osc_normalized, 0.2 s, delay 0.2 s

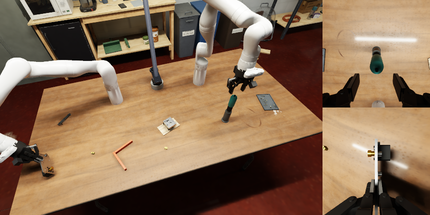R 452 -769 93, 13 37 -92, 37 -88 -30, 5. L 460 346 276, 2 0 -100, 1 -100 0, 62. Camera 1001 -186 923, -64 13 -76, 26 96 -5

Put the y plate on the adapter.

[0.000, 0.166, 0.126, 0.000, 0.012, -0.034, 0.99, 0.000, 0.000, 0.000, 0.000, 0.000, 0.000, -0.46]
